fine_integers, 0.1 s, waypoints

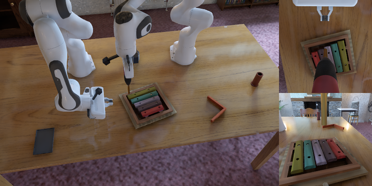R 454 -186 110, 1 99 -16, 100 -1 0, 2. L 453 -84 345, 0 1 -100, -100 0 0, 35. Camera 1261 -161 1137, -63 11 -77, 16 99 0
45423,-18647,11013,-13274,-13204,-11346,164,45266,-8449,34453,-22212,22162,123,3484

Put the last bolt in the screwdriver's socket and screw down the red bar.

45383,-18591,10976,-13265,-13207,-11338,4,45374,-14805,34139,-22327,22202,49,2528
